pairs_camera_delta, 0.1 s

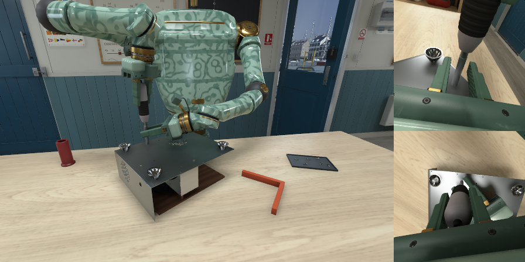R -171 -95 572, -15 89 43, 51 -30 80, 31. L -165 3 607, -96 23 14, 6 -35 93, 28. Base. Camera 364, -1 -94 -35

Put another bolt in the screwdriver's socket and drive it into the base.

R: position x=-1 y=+6 z=+2 rotation rx=+0.2 ry=-0.2 rz=+0.2 grip=-10 | L: position x=+0 y=+0 z=+0 | base forward=+0 left=+0 turn_left=+0.0
